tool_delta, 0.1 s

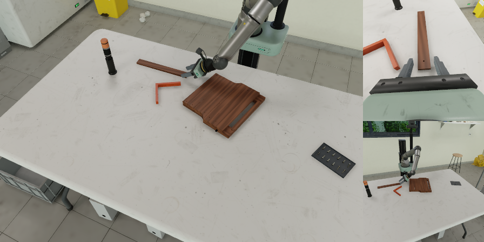R -8 1060 1211, -75 56 35, 42 0 91, 54. Base. Camera 1849, -2 77 63, 100 3 0

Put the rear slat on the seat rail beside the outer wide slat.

R519500508500491500505 B500500500
